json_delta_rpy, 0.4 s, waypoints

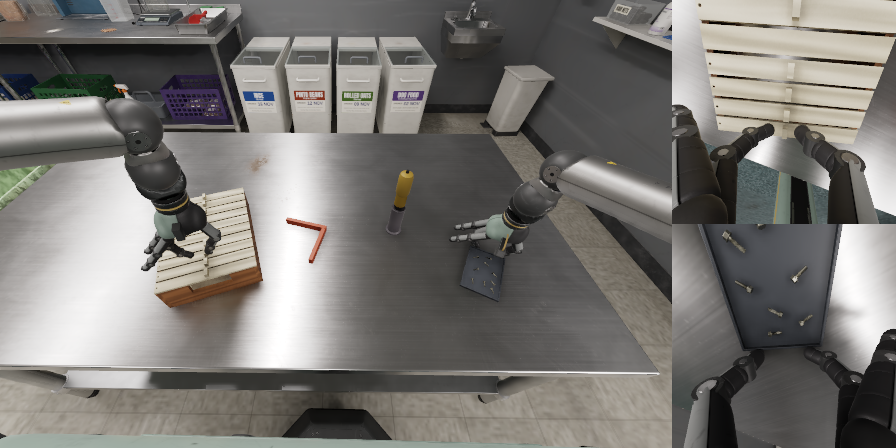R 591 -430 22, 17 -8 -98, 45 89 1, 45, tips 0 -32 145, 23 103 129, 0 31 147, -23 100 131. L 485 328 134, -2 7 -100, 35 -94 -7, 22, tips 0 21 145, 23 -101 131, 0 -19 146, -23 -101 131. Base. Camera 134 1 634, 66 1 -75, 2 -100 0

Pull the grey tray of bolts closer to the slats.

{"right": {"position": {"x": -15.1, "y": 6.0, "z": 23.0}, "rotation": {"roll": -0.1, "pitch": 0.8, "yaw": 0.3}, "grip": 0.39, "thumb": {"thumb_x": 0.0, "thumb_y": -1.5, "thumb_z": 0.6}, "index": {"index_x": 0.0, "index_y": -0.6, "index_z": 0.3}, "middle": {"middle_x": 0.0, "middle_y": 2.9, "middle_z": 0.9}, "ring": {"ring_x": 0.0, "ring_y": 2.6, "ring_z": -2.6}}, "left": {"position": {"x": -0.1, "y": 0.1, "z": 0.1}, "thumb": {"thumb_x": 0.0, "thumb_y": 0.2, "thumb_z": -0.4}, "index": {"index_x": 0.0, "index_y": -2.9, "index_z": -2.0}, "middle": {"middle_x": 0.0, "middle_y": 0.6, "middle_z": 0.0}, "ring": {"ring_x": 0.0, "ring_y": -2.2, "ring_z": -2.1}}}
